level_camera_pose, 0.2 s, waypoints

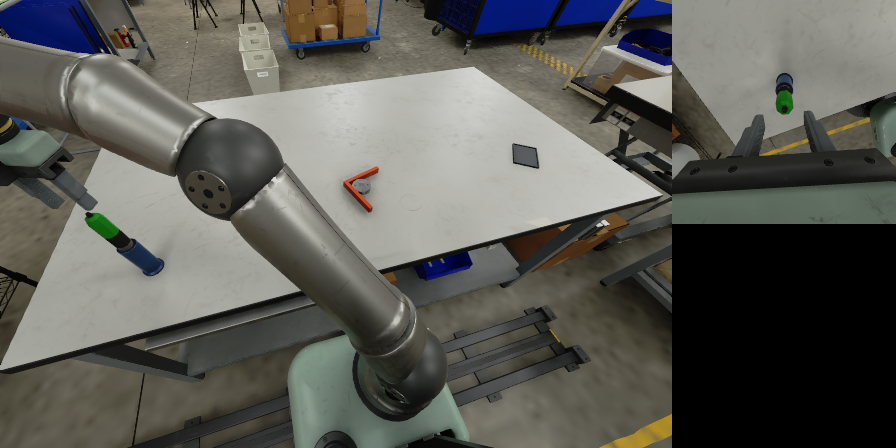R -447 309 282, -1 100 0, 100 1 -5, 48. Base. Camera 551, 0 80 60, 100 0 0
R388577320499600500600501495048 B500500500

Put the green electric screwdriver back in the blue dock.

done
